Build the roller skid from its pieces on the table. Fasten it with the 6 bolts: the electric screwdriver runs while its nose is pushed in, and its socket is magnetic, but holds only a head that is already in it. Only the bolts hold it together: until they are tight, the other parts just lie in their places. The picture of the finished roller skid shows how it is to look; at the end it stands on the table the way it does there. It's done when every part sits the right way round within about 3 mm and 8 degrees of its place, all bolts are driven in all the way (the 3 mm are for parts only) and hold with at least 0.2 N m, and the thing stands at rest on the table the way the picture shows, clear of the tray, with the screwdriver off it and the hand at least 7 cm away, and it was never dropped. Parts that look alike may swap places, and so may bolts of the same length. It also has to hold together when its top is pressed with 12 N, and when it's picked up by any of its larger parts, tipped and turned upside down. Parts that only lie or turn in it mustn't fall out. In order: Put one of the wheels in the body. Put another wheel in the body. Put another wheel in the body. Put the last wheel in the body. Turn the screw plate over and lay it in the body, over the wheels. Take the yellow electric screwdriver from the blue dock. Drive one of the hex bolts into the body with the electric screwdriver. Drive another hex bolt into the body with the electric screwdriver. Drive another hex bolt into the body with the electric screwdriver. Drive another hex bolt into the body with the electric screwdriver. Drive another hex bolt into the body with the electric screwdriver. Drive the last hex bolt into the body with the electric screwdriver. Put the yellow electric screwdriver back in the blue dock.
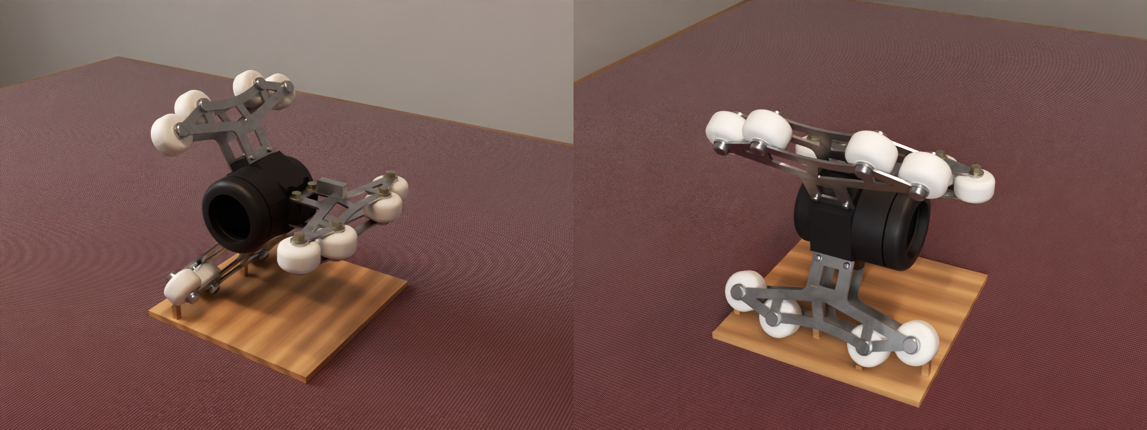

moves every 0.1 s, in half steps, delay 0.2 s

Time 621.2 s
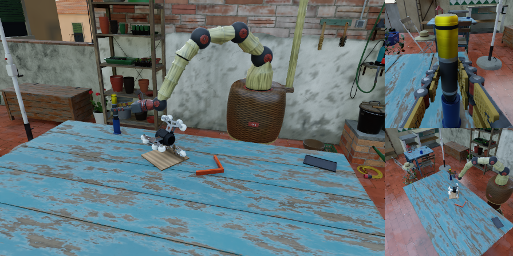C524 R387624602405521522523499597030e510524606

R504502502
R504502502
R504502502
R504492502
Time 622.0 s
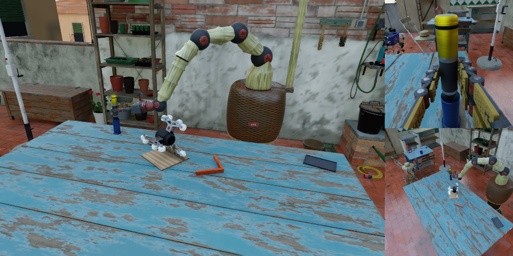C524 R387625602405520522523499597030e509525606

hold
R504496502500500500526
hold
hold
R504496502499500499500
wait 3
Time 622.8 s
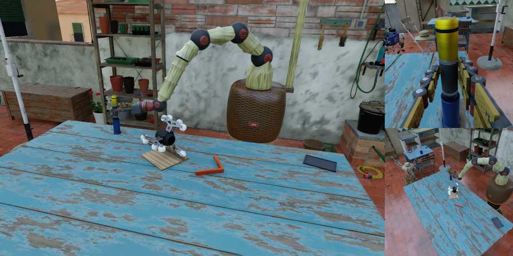C524 R387625602405520522523499597042e509525606

hold
hold
hold
hold
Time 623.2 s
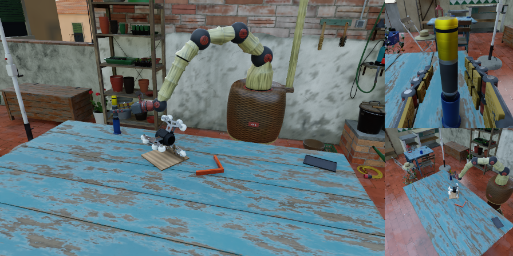C524 R387625602405521522523499597056e509525606

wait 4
R507494499
R516492496
R528488496
R539484492
R550482489
R557480488
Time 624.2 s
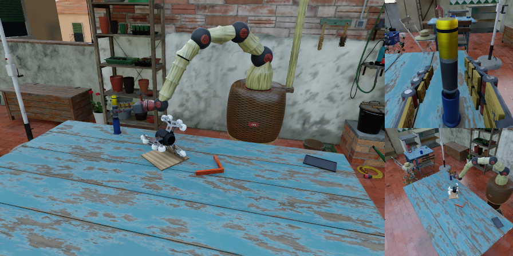C524 R391624601405521522523499597056e512522605

R553460489
R543432490
R530412494
R518406499
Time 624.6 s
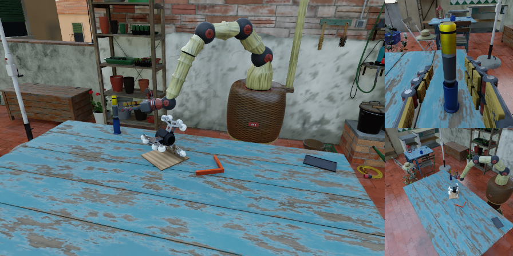C524 R402617598405521522522499598056e518511603

R508404500
R501404501
R497412503
R497426503
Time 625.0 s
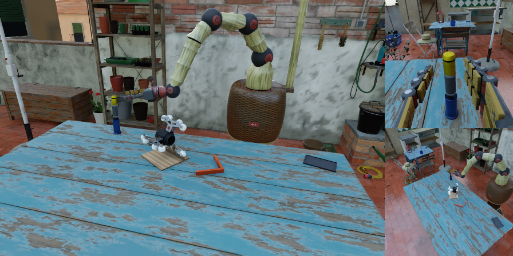C524 R406598598405521522522500597056e525496606

R498448504
R500464503
R501480501
hold
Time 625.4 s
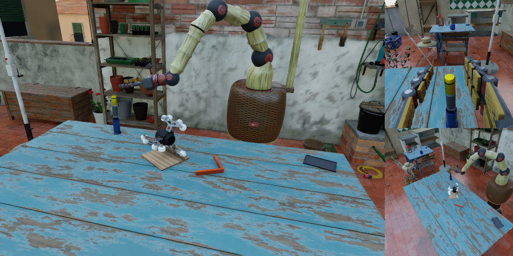C524 R405585598405521522523499597056e529488608

R501496501
hold
hold
hold
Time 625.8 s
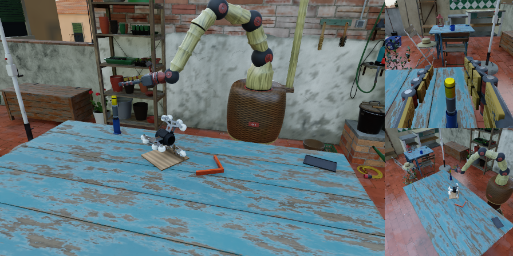C524 R404583598405521522523499597056e530488608

hold
hold
hold
hold
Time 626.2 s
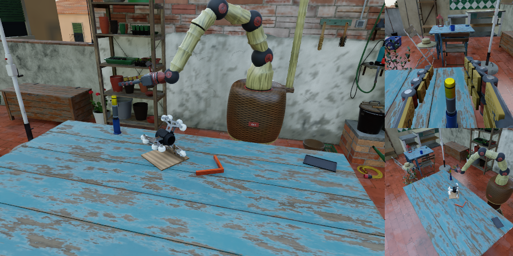C524 R404583598405521522523499597056e530488608

hold
hold
hold
hold
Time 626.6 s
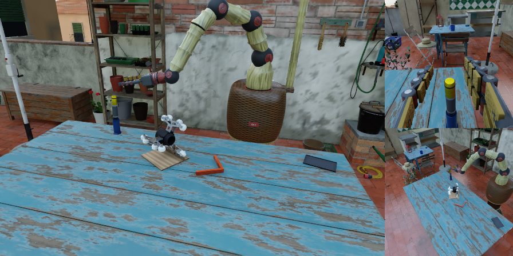C524 R404583598405521522523499597056e530488608

done
